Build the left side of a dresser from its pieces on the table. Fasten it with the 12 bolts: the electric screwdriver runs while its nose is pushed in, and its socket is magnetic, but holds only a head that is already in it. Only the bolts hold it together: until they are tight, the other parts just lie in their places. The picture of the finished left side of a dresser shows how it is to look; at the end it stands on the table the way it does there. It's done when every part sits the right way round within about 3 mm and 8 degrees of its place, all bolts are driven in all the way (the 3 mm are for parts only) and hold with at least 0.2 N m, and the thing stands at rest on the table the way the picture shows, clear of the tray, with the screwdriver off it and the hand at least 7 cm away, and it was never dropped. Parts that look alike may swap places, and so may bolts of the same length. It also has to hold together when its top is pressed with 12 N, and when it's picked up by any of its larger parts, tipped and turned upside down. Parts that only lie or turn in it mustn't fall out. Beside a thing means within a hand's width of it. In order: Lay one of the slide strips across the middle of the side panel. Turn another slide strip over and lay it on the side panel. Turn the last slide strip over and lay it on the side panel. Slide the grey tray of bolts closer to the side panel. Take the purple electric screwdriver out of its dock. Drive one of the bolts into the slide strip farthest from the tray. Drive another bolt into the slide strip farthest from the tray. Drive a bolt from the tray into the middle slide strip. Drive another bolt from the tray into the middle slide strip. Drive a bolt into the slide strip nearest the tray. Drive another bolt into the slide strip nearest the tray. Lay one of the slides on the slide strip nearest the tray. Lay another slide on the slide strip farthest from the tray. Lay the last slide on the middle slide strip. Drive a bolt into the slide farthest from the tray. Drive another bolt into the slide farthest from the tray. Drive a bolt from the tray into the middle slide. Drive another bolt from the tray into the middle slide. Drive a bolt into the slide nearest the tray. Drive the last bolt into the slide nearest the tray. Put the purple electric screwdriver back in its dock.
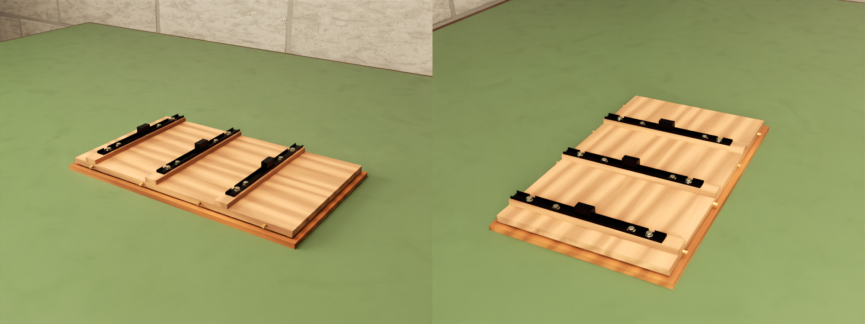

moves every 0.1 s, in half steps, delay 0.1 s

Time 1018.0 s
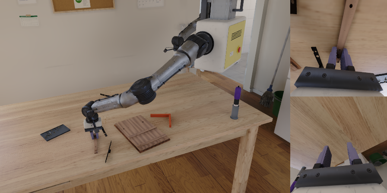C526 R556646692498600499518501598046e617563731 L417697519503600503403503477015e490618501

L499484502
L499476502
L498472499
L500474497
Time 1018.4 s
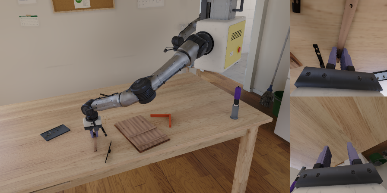C526 R556646692498600499518501598046e617563731 L417693520503600503403503477015e490615499

L501482498
hold
hold
hold
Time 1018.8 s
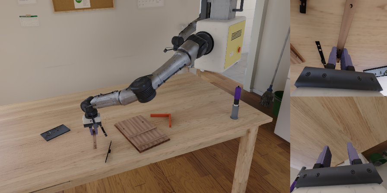C526 R556646692498600499518501598046e617563731 L417690519503600504403503477015e490614497

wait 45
L500492500
L500480500
L498464499
L496448499
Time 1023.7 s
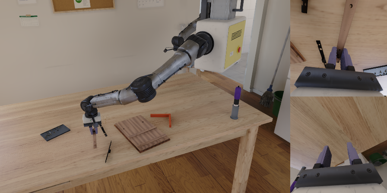C526 R556646692498600499518501598046e617563731 L417687519503600503403503477015e490611496

L497444500
L497448500
L498466499
L500484500
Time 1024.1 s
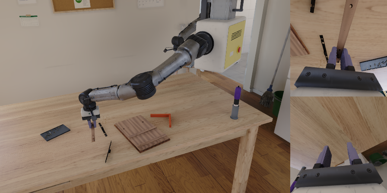C526 R556646692498600499518501598046e617563731 L417676519503600503403503477015e490606492

L500494500
hold
L500500500
hold
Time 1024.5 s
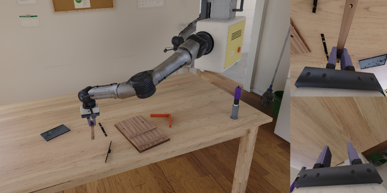C526 R556646692498600499518501598046e617563731 L417675519503600504403503477015e490606492

hold
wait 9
B500500505
B501499512
B501499520
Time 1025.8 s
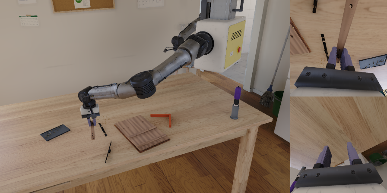C526 R555646692498600499517501599046e615563731 L417675517503600504403503476015e492606490

B502499528
B502499536
B503498544
B503497550
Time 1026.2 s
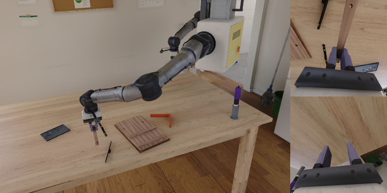C526 R545646687498600499508501600046e599563733 L424675502502600504406503467015e502606480

B504497556
B504497562
B504496568
B505496573
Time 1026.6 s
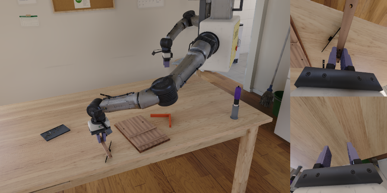C526 R528646678498600499490501599046e572563731 L441675474501600504413503451015e523606466

B505495576
B504494579
B504494581
B504494583
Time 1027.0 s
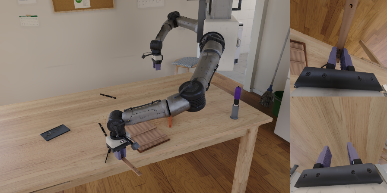C526 R509646661499600498467501595046e539563723 L472675442501600504426503433015e553606453

B504494584
L500500500498500499500 B504493584
B503493583
B502493581
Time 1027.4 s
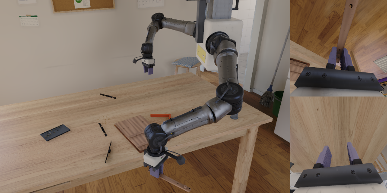C526 R494646638499600498445501583046e508563706 L512675417500600504445503416015e588606448

B501493579
B501493576
B501494572
B501494567
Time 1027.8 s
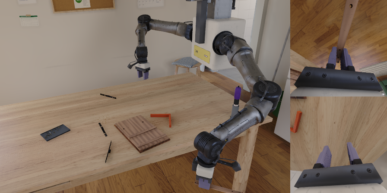C526 R486646616500600498427501568046e484563685 L555675405499600504466503406015e622606452

B501495562
B500495556
B499496549
B499497543
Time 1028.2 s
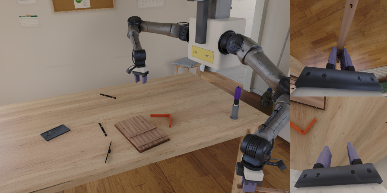C526 R484646597500600498416501554046e471563666 L590675402498600503484503401015e646606460

B500498536
B500498528
B500498520
B500499511
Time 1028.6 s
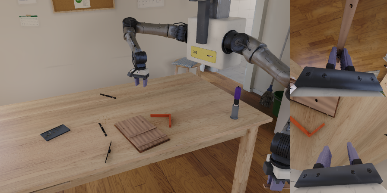C526 R485646586500600498411501545046e465563655 L610675403498600503494503400015e658606466

hold
hold
hold
hold
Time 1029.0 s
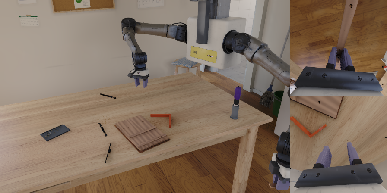C526 R485646585500600498410501544046e465563654 L612675403498600503495503400015e658606466

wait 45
R500500500500500500490
R500498497497498500500 L500492500
R499498494496496499500 L499484502
R500496490491492498500 L491474511502502504500
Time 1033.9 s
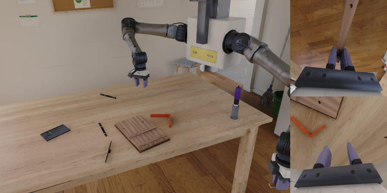C526 R485645585500600497410502543037e465564655 L612674403498600503495503400015e659605466

R502492484487490497500 L479466524505504509500
R502490481483486499500 L461462541509504517500
R500488477480484500500 L446464557513506525500
R500490477480484497500 L436470572517510531500
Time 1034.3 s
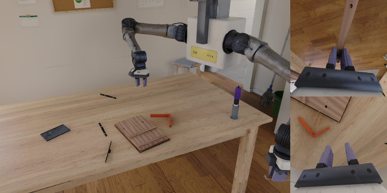C526 R485644581502599487407507535036e465565658 L606667410489599508492507401015e664600466

R501490476480484497500 L427474580517510534500
R500488474478484498500 L423476582517510534500
R500488474478484498500 L422476581519510535500
R501488476478482496500 L422472581519510535500
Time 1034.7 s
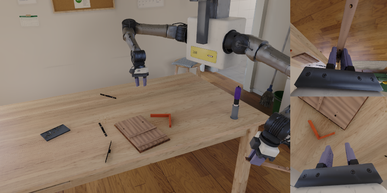C526 R485642576506596472403513522036e465567661 L590660427467592521481515403015e667597468

R503488477478482496500 L421470583517512536500
R502488478478484498500 L423468582517512536500
R500488477478484498500 L425468583519510535500
R501486476480484497500 L426470582519510535500
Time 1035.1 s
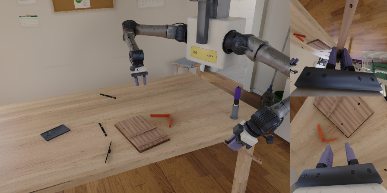C526 R485639571513590458402517507036e465569664 L574653445448578535469521407015e668600469

R500486474480482497500 L425470581517510536500
R501486476478482498500e500508503 L427472580517510536500
R503488477478484498500 L431472578519510535500
R503488477480484497500 L431472576517510534500
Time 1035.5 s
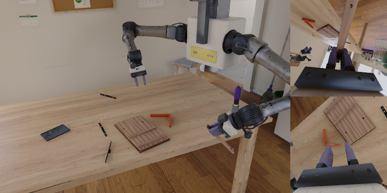C526 R485637566521582447402519491036e465571665 L558646462434557549456523413015e664612471

R501488476480484497500 L429472574516510535500
R501486476477484497500 L429470579519512535500
R503486477477484497500 L430468580519512535500
R502486478480484497500 L432468581517510534500
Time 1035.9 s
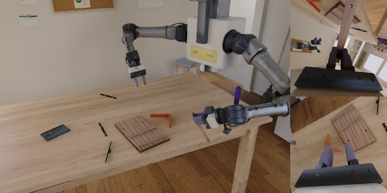C526 R486634560529572438405518476036e465576665 L544639479427532560444521420015e655627476

R503486480480482497500 L431468578517510534500
R502486478478482498500 L433468580517510534500
R502486478478484498500 L433468582517510534500
R502486478478484498500 L435466584517510534500
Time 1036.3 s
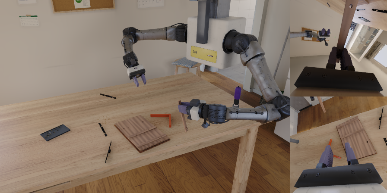C526 R486631555539562432409515462036e466583665 L529632496427505568433515427015e641643484

R503488480480484497500 L436464579517510534500
R503488480480482497500 L434466578517510534500
R502488478477482497500 L432468574517510534500
R502486478477484497500 L439470569515508532500
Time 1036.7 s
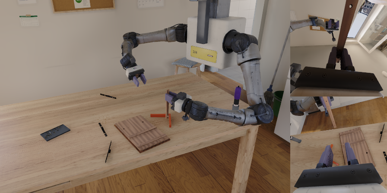C526 R486629551549550429415510448036e466592663 L516624513435479573425506434015e622655496

R504486478480484497500 L449474559512508527500
R508490476484486498500 L465480541509506517500
R514498473486488499500e500522474 L477486523506504512500
R520506468488492499500 L490494510
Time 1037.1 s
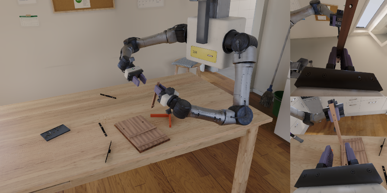C526 R487626546558539429421503438036e467599658 L506619524444462573421498439015e610659506

R525512464 L498500503502500501500
R527514462
R526516467500500500500 L500500500
R518512476
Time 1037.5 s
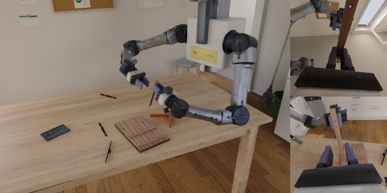C526 R493629538560536429423502436036e467602651 L506618525445460573421497439015e609660506

R511506486
R505504494
hold
R500500500
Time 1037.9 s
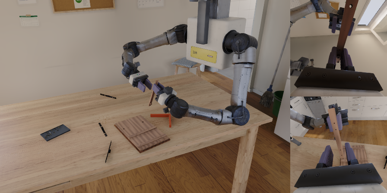C526 R495631535560536429423501436036e467603649 L505618525445460573421497439015e609660506

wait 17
R500500500500500500493
R502502497
R506506492
R510510487e500500487
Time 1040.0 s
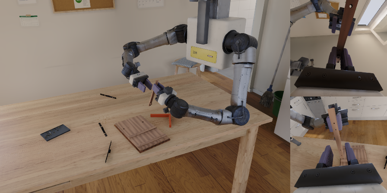C526 R495631535560536429423501436036e467603648 L505618525445460573421497439015e609660506

R515512484497500500500
R520512478
R520514475
R518512476
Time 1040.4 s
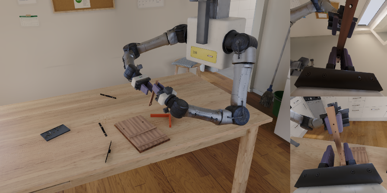C526 R499634530560535428423501436029e467605643 L505618525445460573421497439015e609659506

R518510481
R513508487
R506506492
hold
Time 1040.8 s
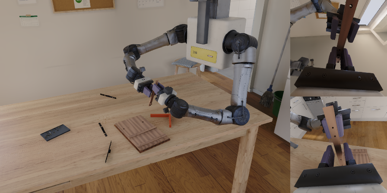C526 R502635527560535428423501436029e468606640 L505618525445460573421497439015e609659506

R501500498
R503500500499500502471
hold
R500500500500500500500
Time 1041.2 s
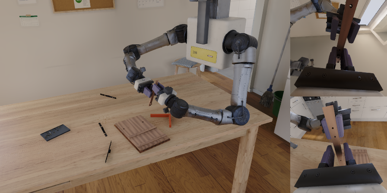C526 R502636527560535428423500436029e468606640 L505618525445460573421497439015e609659506

hold
hold
hold
hold
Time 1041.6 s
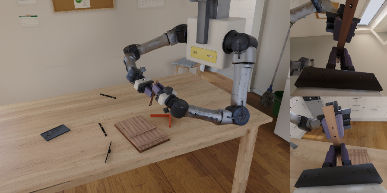C526 R502635527560535428423500436015e468606640 L505618525445460573421497439015e609659506

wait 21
L500500500500500500516
hold
hold
hold
hold
hold
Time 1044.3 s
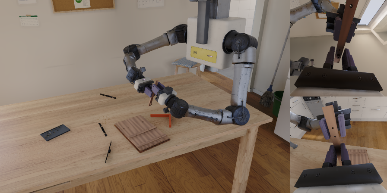C526 R502635527560535428423500436015e468606640 L505618525445460573421497439031e609660506

L502502497
L507504491
R499500502 L514508483
L522512472
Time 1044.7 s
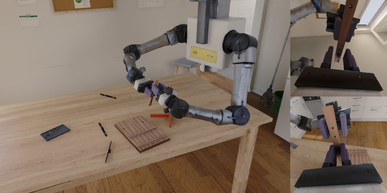C526 R502635527560535428423500436015e468606640 L506619524445460573421497439031e610659506

R496498505 L526514470497502500515
R493494509e497490510 L527516475493502502500
R488492516500498503500 L520510490488504506500
R482494519501496506500 L510504510481508508500
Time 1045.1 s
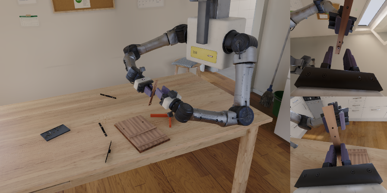C526 R501635528560535428423500436015e467605642 L512622518446462575421494440032e615659503

R480502520503490510500 L501496528474512510500
R479512517503484515500 L494488544470514512500
R482522514504478521500 L492486552467514513500
R484530511503476525500 L491486557466514514500
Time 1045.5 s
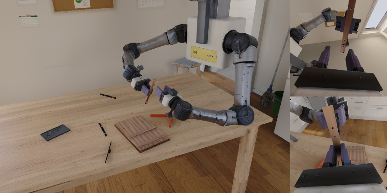C526 R497636532563542434430494429015e467604642 L512621526455474586417477450046e610656500

R483534509505474526500 L491490554466516514500
R481532508506474528500e495482474 L492492549467516513500
R479536507508474529500 L496494548466516514500
R481534505508474529500 L501498544466516514500
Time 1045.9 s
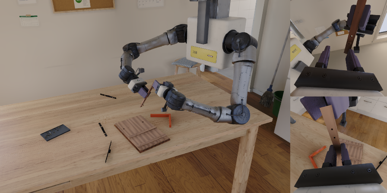C526 R492642534565556448448483416016e467602638 L511620536467493594415458467047e602652496

R482538504511476529500 L506502541468516515500
R482538504509476530500 L509508535468516515500
R481532508505474529500 L510514526466516514500
R483530509504474528500e500482477 L510516523466516514500
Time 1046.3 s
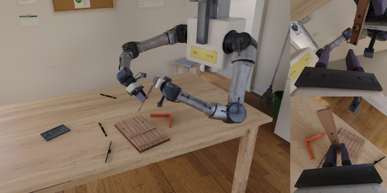C526 R488650535560571464469479407015e467599632 L512622544477514596418443489046e598648492

R483530509505474526500 L508518522468516515500
R480530510505472526500 L508518519469516514500
R478530508505472526500 L512518514467516513500
R477530507506474528500 L514520505467516513500
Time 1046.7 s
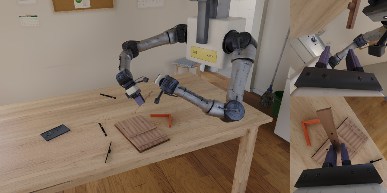C526 R483656537550583478493478403015e467596626 L515627549486535593425435513046e594643489

R478532506505474529500 L515524497467518513500
R481534508504474528500 L517526491467518513500
R480532510505474526500e503488480 L517528488467518513500
R480530510506474528500 L517528488467518513500
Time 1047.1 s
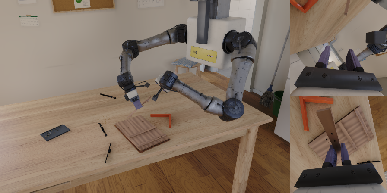C526 R479663539535593489516482403015e468595622 L518633547493556583435435538046e593639485

R479528507505472529500 L515526484466516511500
R481530505505472526500 L518524481466518511500
R482530504505474526500 L520522475467518510500
R482530504505476526500 L520520465468518508500
